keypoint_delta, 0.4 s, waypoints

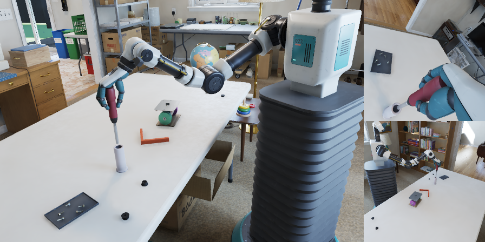R -268 399 1001, -4 100 -5, -93 -6 -36, 23, tips 15 30 124, 23 68 125, 6 69 125, -10 43 56, -22 42 51. Base. Camera 682, -2 43 90, 100 4 0

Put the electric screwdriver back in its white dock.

R501565499484499496513500507t501519494i499492498m501491497r500500500l500500500 B500500500
